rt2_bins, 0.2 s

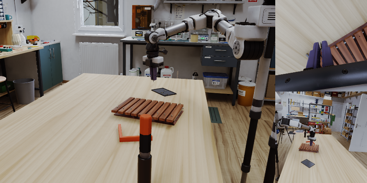R 668 -193 149, -7 -7 -100, -82 57 2, 6. Base. Camera 547 1205 494, 14 -95 -29, -99 -15 1

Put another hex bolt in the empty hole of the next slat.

0 104 147 117 152 113 139 255 128 128 128
